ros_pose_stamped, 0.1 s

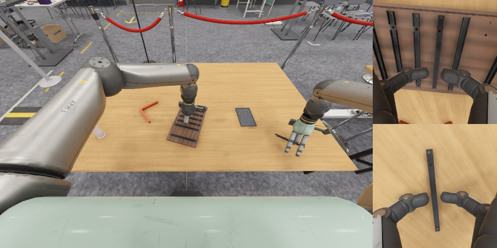R 449 -590 20, -20 -12 -97, -82 56 10, 16, tips 0 -18 129, 23 101 131, 0 16 131, -23 103 129. L 579 -17 44, 5 -1 -100, -95 30 -5, 16, tips 0 18 129, 23 -101 131, 0 -16 131, -23 -102 129. Base. Head 0 55. Camera 128 -3 640, 57 0 -82, 0 -100 0
right_pose: {position: {x: 0.4493, y: -0.5904, z: 0.0196}, orientation: {x: 0.471, y: -0.874, z: 0.004, w: 0.118}}
right_gripper: {position: 0.0156}
right_thumb: {thumb_x: 0.0000, thumb_y: -0.0175, thumb_z: 0.1289}
right_index: {index_x: 0.0230, index_y: 0.1007, index_z: 0.1309}
right_middle: {middle_x: 0.0000, middle_y: 0.0157, middle_z: 0.1306}
right_ring: {ring_x: -0.0230, ring_y: 0.1025, ring_z: 0.1290}
left_pose: {position: {x: 0.5788, y: -0.0166, z: 0.0440}, orientation: {x: -0.593, y: 0.805, z: -0.019, w: 0.016}}
left_gripper: {position: 0.0162}
left_thumb: {thumb_x: 0.0000, thumb_y: 0.0178, thumb_z: 0.1291}
left_index: {index_x: 0.0230, index_y: -0.1006, index_z: 0.1310}
left_middle: {middle_x: 0.0000, middle_y: -0.0160, middle_z: 0.1305}
left_ring: {ring_x: -0.0230, ring_y: -0.1023, ring_z: 0.1293}
base: {forward: 0.0000, left: 0.0000, turn_left: 0.000}
head: {pan: -0.002, tilt: 0.959}

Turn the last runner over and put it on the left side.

right_pose: {position: {x: 0.4490, y: -0.5897, z: 0.0141}, orientation: {x: 0.471, y: -0.874, z: 0.005, w: 0.117}}
right_thumb: {thumb_x: 0.0000, thumb_y: -0.0178, thumb_z: 0.1290}
right_index: {index_x: 0.0230, index_y: 0.1031, index_z: 0.1286}
right_middle: {middle_x: 0.0000, middle_y: 0.0149, middle_z: 0.1306}
right_ring: {ring_x: -0.0230, ring_y: 0.1024, ring_z: 0.1289}
left_pose: {position: {x: 0.5787, y: -0.0166, z: 0.0441}, orientation: {x: -0.593, y: 0.805, z: -0.019, w: 0.016}}
left_gripper: {position: 0.0164}
left_thumb: {thumb_x: 0.0000, thumb_y: 0.0183, thumb_z: 0.1289}
left_index: {index_x: 0.0230, index_y: -0.1030, index_z: 0.1287}
left_middle: {middle_x: 0.0000, middle_y: -0.0156, middle_z: 0.1305}
left_ring: {ring_x: -0.0230, ring_y: -0.1022, ring_z: 0.1294}
